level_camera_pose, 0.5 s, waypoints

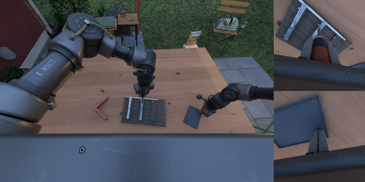R 460 742 246, 0 100 0, 57 0 82, 2. L 40 604 323, 0 100 1, 94 0 34, 31. Base. Head 0 60. Camera 757, 0 87 50, 100 0 0
R615685312500600500557500582002 L510651331500600501594500534031 B500500500 E500500

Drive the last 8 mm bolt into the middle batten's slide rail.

R615686311500600500557500582000 L510651331500600501594500534010 E501500
